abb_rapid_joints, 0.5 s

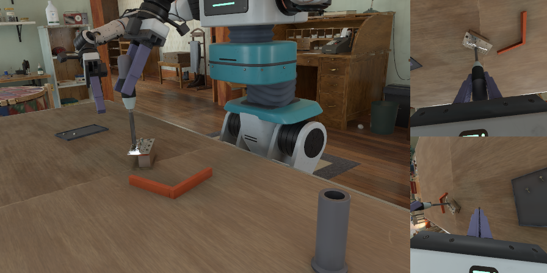R joints 72 64 -86 98 -66 53 33, 484 -198 98, 13 63 -76, -18 -74 -65, 2. L joints 95 26 -92 112 64 -86 87, 511 64 194, 50 0 -86, 0 100 0, 34. Torso joints 336. Base. Camera 829 835 323, -55 -78 -30, -81 59 -5
T_ROB_R: MoveAbsJ [71.8,64.1,-85.7,97.9,-65.6,53.0,33.2], vmax, fine, tool0;
T_ROB_R: g_MoveTo 1.6;
T_ROB_L: MoveAbsJ [94.9,26.5,-92.3,111.6,63.9,-85.9,86.5], vmax, fine, tool0;
T_ROB_L: g_MoveTo 34.2;
Set_torso [336.1];
Set_base [0.0,0.0,0.0];

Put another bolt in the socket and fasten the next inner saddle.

T_ROB_R: MoveAbsJ [48.7,62.7,-71.4,102.7,-49.6,38.8,-34.8], vmax, fine, tool0;
T_ROB_R: g_MoveTo 0.0;
T_ROB_L: MoveAbsJ [94.2,26.6,-92.9,111.7,63.1,-85.3,86.7], vmax, fine, tool0;
T_ROB_L: g_MoveTo 0.0;
Set_base [-0.1,0.0,0.0];
